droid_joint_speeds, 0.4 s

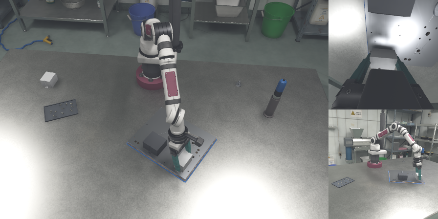R joints -17 54 77 -1 48 116, 492 185 41, 10 17 -98, -86 50 0, 66. Camera 1034 167 965, -65 -7 -76, -10 99 0

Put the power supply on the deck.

[0.00, 0.01, 0.01, 0.01, -0.02, 0.00, 0.31]
